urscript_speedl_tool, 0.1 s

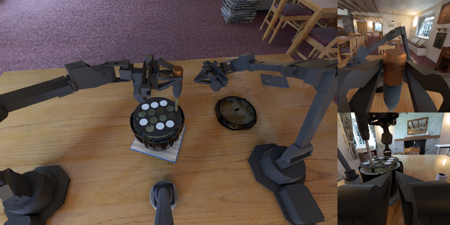R 118 451 495, -89 6 -45, -45 2 89, 5. L 29 305 357, 100 5 -1, -1 0 -100, 31. Head -6 54. Camera 659, 0 81 59, 100 0 0

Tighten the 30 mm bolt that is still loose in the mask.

speedl(in_tool([0.000, 0.000, 0.000, 0.00, 0.00, 0.00]), a=5) # right
rq_move(234) # right
speedl(in_tool([0.000, 0.000, 0.000, 0.00, 0.00, 0.00]), a=5) # left
rq_move(156) # left
set_head([0.00, 0.00])
